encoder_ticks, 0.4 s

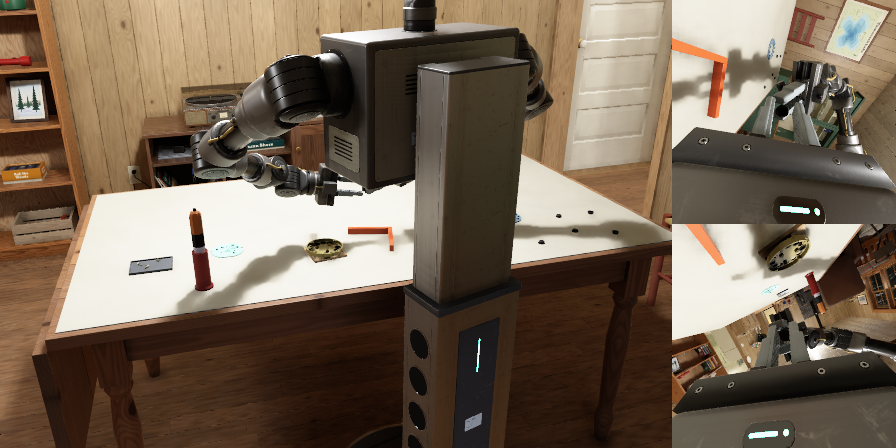R joints 55 53 -102 107 0 15 62, 444 -127 915, 19 92 -34, -94 27 21, 15. L joints 60 16 -101 74 -10 39 -39, 460 -105 921, -28 -94 -18, -1 -18 98, 26. Torso joints 814. Base. Camera -957 744 1509, 81 -44 -39, -49 -87 -3
2677,2656,892,3268,2050,2215,2755,15,2731,2224,904,2892,1936,2494,1610,26,814,0,0,2048

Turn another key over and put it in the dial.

2677,2656,892,3268,2050,2215,2755,12,2731,2225,904,2892,1936,2494,1610,19,814,0,0,2048
